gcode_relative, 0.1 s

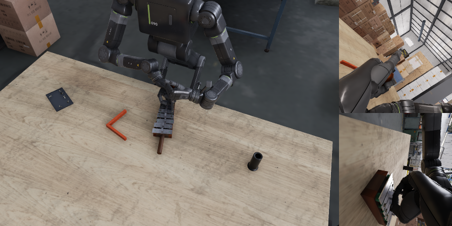R 353 153 55, 76 23 -61, -29 96 1, 0, tips 18 39 106, 20 50 107, 7 44 64, -10 42 57, -22 41 52. L 340 139 227, -40 -89 21, -91 39 -10, 0, tips 67 -95 79, 22 -32 70, 5 -30 61, -11 -29 58, -29 -50 72. Base. Camera 1167 517 1083, -58 -25 -77, -40 91 1

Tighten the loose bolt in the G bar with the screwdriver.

G4 P0
